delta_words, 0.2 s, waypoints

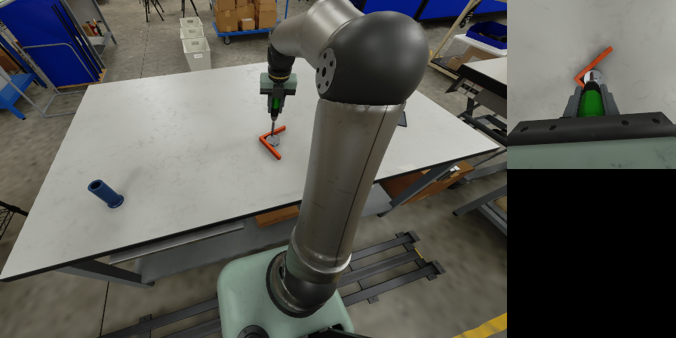R 77 404 572, 0 100 8, 100 0 -5, 27. Base. Camera 550, 0 80 60, 100 0 0

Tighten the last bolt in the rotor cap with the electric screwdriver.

R left 2 up 1 tipaway 0 close 27
